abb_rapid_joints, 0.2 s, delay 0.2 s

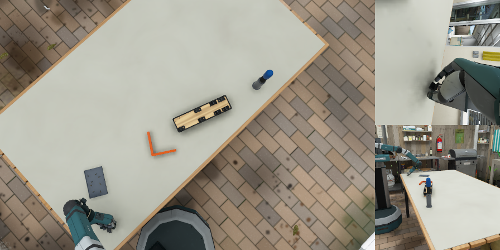R joints -97 92 41 104 122, -14 443 17, -45 -54 -71, 76 -65 1, 18, tips 15 24 124, 16 70 126, 6 43 74. Torso joints 710. Base. Camera 529 440 1386, 8 8 -99, 72 -69 1
MoveAbsJ [-96.8,91.9,40.6,103.7,121.8], vmax, fine, tool0;
g_MoveTo 18.0;
Set_thumb [15.2,23.6,124.4];
Set_index [15.6,70.1,125.8];
Set_middle [6.0,43.2,74.4];
Set_torso [710.3];
Set_base [0.0,0.0,0.0];

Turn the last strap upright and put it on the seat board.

MoveAbsJ [-96.8,92.1,40.2,103.8,121.8], vmax, fine, tool0;
g_MoveTo 10.3;
Set_thumb [15.2,28.6,124.4];
Set_index [15.7,63.3,125.9];
Set_middle [5.9,43.3,74.6];
Set_base [-0.2,0.0,0.0];
